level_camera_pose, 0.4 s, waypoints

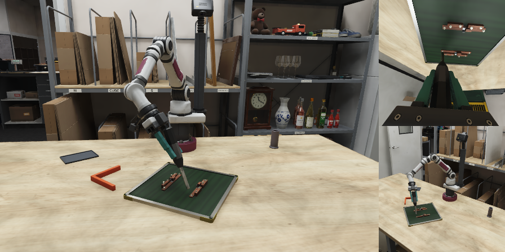R -41 298 784, 58 78 -26, 42 -2 91, 33. Camera 1212, 0 25 97, 100 -2 0
R490574446558578474542498591033

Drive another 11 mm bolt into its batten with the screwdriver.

R483570449536592484542499591001
